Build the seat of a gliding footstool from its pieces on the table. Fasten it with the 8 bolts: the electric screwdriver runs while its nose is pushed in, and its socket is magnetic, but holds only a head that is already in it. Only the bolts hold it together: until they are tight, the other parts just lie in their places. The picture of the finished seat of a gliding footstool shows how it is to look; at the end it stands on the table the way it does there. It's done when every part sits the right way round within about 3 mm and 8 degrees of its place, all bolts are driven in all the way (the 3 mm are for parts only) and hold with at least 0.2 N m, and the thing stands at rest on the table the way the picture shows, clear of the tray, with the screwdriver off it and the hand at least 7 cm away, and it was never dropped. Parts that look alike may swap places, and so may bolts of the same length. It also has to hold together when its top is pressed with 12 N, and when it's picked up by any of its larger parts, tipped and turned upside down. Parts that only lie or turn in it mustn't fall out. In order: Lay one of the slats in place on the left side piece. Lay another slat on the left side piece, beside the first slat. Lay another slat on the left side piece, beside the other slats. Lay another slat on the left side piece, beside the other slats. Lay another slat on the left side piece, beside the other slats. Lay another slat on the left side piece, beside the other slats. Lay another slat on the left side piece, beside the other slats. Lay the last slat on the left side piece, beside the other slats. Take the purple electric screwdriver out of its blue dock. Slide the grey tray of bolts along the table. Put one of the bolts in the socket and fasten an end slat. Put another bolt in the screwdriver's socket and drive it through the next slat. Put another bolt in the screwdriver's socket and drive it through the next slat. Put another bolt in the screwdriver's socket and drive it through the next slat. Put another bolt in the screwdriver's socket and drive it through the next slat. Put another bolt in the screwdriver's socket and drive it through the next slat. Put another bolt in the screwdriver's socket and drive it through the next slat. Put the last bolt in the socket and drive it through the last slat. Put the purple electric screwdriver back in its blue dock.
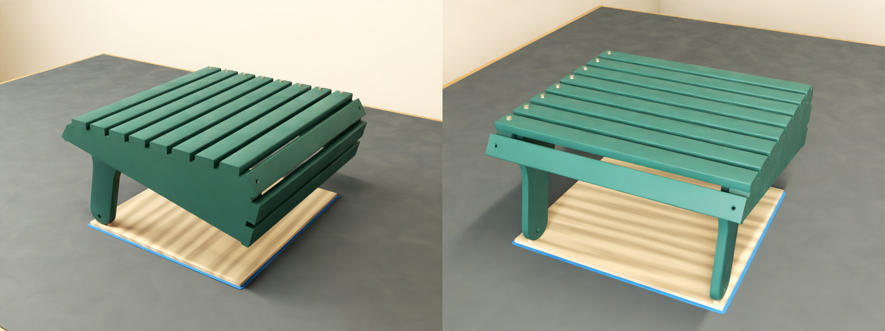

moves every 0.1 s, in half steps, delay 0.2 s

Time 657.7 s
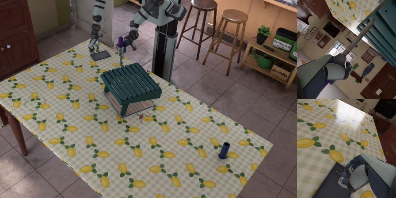C543 R423846751542590486417532454003t515528591i515551592m505536562r492534555e437735805 L481778654515509402599492514000t529448587i517470559m504471558r492474554e535714727

L501498502
L497498499
L494498497i501492488
L493500495
L495500496
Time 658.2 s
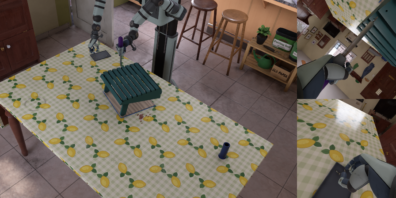C543 R423846751542590486417532454003t515528591i515551592m505536562r492534555e437735805 L481778654515509402599492514000t529448587i516470559m504471558r492474554e535714727

L495498496
L495498496i502492489m501491491
L498500496
L502500499r499491488
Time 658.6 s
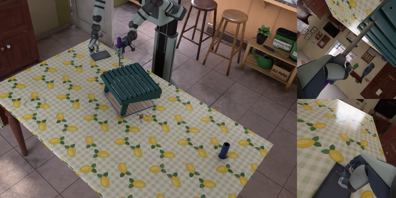C543 R423846751542590486417532454003t515528591i515551592m505536562r492534555e437735805 L479778652515509402599492514000t529448587i516470559m504471558r492474554e534715727

L503500501
L503500501
L503500501
L503500501
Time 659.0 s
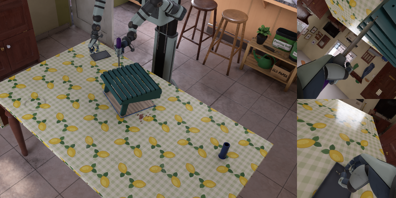C543 R423846751542590486417532454003t515528591i515551592m505536562r492534555e437735805 L478778652515509402599492514000t529448587i517470559m505471558r492474554e534716727

hold
L500498500m499491491
L500498500
Li501492488
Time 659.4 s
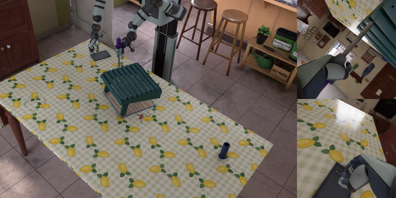C543 R423846751542590486417532454003t515528591i515551592m505536562r492534555e437735805 L478779652515509402599492514000t529448587i517470559m505471558r492474554e534716726

L503498501
L502500499
hold
hold
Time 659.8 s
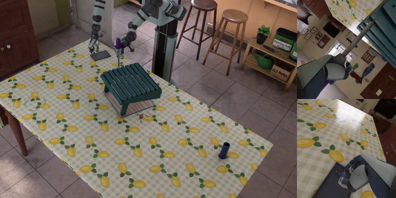C543 R423846751542590486417532454003t515528591i515551592m505536562r492534555e437735805 L477779651515510402599492514000t529448587i517470559m504471558r492474554e533717726

L504498503
hold
L504500503
L504500503
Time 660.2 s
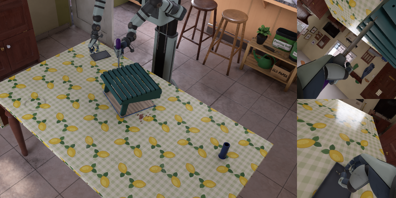C543 R423846751542590486417532454003t515528591i515551592m505536562r492534555e437735805 L477780651515510402599492514000t529448587i517470559m504471558r492474554e533717726

L505502504m501491491
L504502503r500491488
L504504503
L503504501
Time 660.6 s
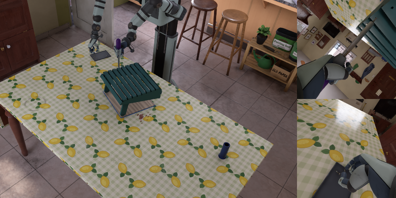C543 R423846751542590486417532454003t515528591i515551592m505536562r492534555e437735805 L478780651515509402599492514000t529448587i517470559m504471558r492474554e533717726

L503504501
L503502501
L504500503
Lm499491492
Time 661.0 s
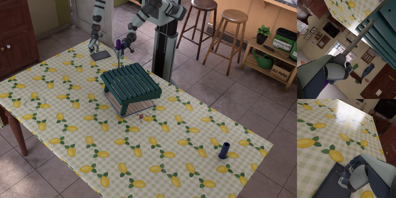C543 R423846751542590486417532454003t515528591i515551592m505536562r492534555e437735805 L478781651515509402599492514000t529448587i517470559m505471558r493474554e533718726

hold
L503498501
Lr499491488
Li500492489
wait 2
Lm500491491
Li501492489
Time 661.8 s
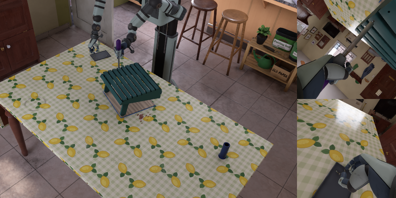C543 R423846751542590486417532454003t515528591i515551592m505536562r492534555e437735805 L478782652515510402599492514000t529448587i516470559m504471559r492474554e533718726

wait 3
L503502501
L503506501
L504512503i502492489
L503514501m501491491
L503512501
L503512501
Lr499491489
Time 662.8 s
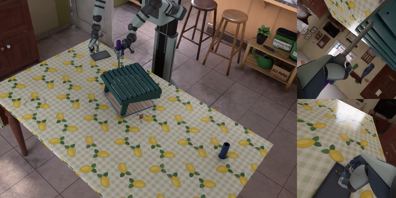C543 R423846751542590486417532454003t515528591i515551592m505536562r492534555e437735805 L478782651515510402599493514000t529448587i517470559m505471558r492474554e532719725

hold
hold
Lm500491491
hold
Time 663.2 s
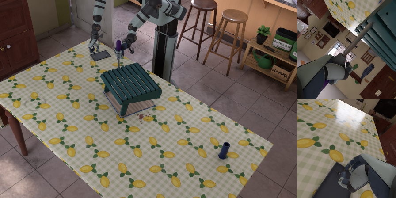C543 R423846751542590486417532454003t515528591i515551592m505536562r492534555e437735805 L478783651515510402599492514000t529448587i517470559m505471558r492474554e532719725

hold
hold
Le474510523
hold
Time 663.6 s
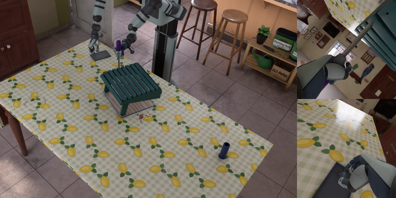C543 R423846751542590486417532454003t515528591i515551592m505536562r492534555e437735805 L478783651515510402599492514000t529448587i517470559m505471558r492474554e532719725

Li501492489
R500500500500498500500
R499502498501492502500
R495504498499486503500 L504510503m499491491
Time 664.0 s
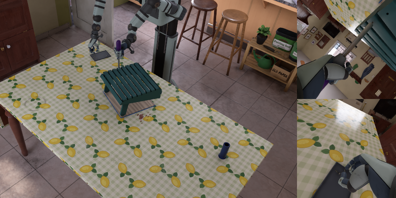C543 R423846751542590486417532454003t515528591i515551592m505536562r492534555e437735805 L478783651515510402599492514000t529448587i517470559m505471558r492474554e530719729

R496502500496480505500
R496500500494474506500
R497498499495468507500
R499498498495464507500
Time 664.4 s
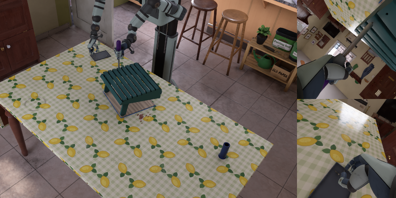C543 R422846751542590489421530446003t515528591i515551592m505536562r492534555e437736805 L478783651515510402599493514000t529448587i517470559m504471558r492474554e530719729

R500500500495464507500 L503510501
R498500501492464507500 Lm501491491
R498498501492464507500
R497498499493464508500 Lr500491488
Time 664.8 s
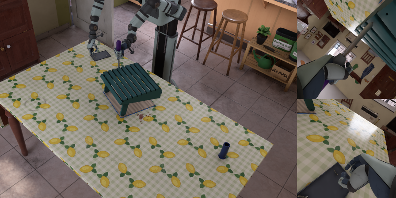C543 R421846751539592495436523427003t515528591i515551592m505536562r492534555e436737806 L478783651515510402599493514000t529448587i516470559m504471558r492474554e530719728

R499498498493464508500
R499498498495464507500
R500498500495464507500 L504510503
R500498500493464508500
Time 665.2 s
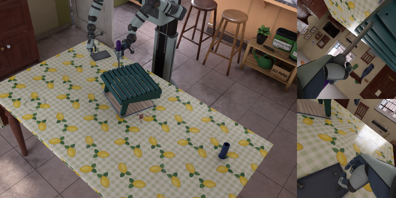C543 R420846751534594500456516412003t515528591i515551592m505536562r492534555e435740806 L478783651515510402599492514000t529448587i517470559m505471558r493474554e530719728

R501498502492464507500
R500498500492464507500
R500498500493464508500
R500498500495464507500 Lm500491492
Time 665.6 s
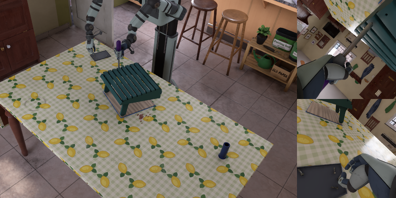C543 R420846751529596504480510403003t515528591i515551592m505536562r492534555e435742806 L478783651515510402599492514000t529448587i517470559m505471558r493474554e530719728

R503498501495464507500
R502498499493464508500 L502510504
R502500499493464508500 Lr499491488
R501500502495464507500
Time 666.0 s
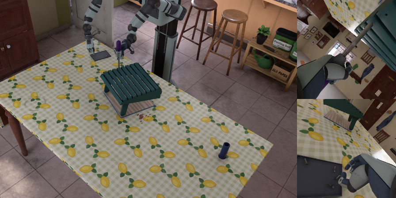C543 R419846751522597506506505400003t515528591i515551592m505536562r492534555e434746805 L478783651515510402599492514000t529448587i517470559m505471558r493474554e530719728

R501500502495464507500 L503510501
R500500500493464508500
R502500499492464507500
R504500500494464506500
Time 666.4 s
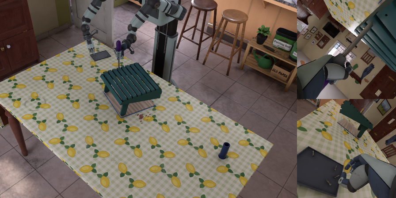C543 R419847752515599507532502405003t515528591i515551592m505536562r492534555e435749804 L478784651515510402599492514000t529448587i517470559m505471559r492474554e529720728

R504500500495466507500
R504498500493466508500
R503500501493464508500 L504510503
R501502502495466507500
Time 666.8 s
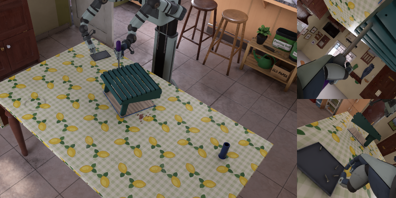C543 R418847751508600505555500416003t515528591i515551592m505536562r492534555e435754803 L478784651515510402599492514000t529448587i517470559m505471559r492474554e530720728

R504502503495470507500
R504504503496474505500
R504512503497480504500
R503518501497488504500 Lm499491491
